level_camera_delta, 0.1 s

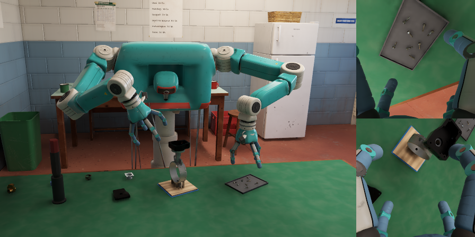R -93 354 1081, 44 87 24, 45 2 -89, 106, tips 0 -59 123, 60 0 123, 0 60 123, -59 0 123. L 266 479 1147, 1 100 0, -93 1 -37, 89, tips 0 54 124, 92 0 112, 0 -49 124, -89 0 115. Base. Camera 587, 0 27 96, 100 -1 0

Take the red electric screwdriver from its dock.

R451492487497505509486t500505500i488500500m500488500r511500500 L510539492499497500509t500503499i505500497m500492499r493500494
